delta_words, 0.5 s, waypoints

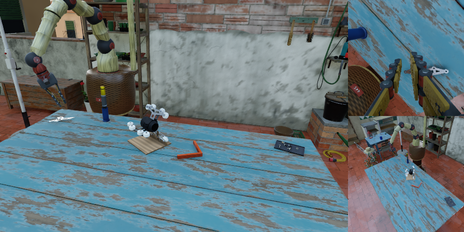R -680 499 1304, 28 94 19, -80 34 -50, 17. Base. Camera 664, 1 41 91, 100 -2 0

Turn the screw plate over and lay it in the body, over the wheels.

R left 129 down 73 near 9 tipaway 18 ccw 12 tipright 23 close 1 B500500500
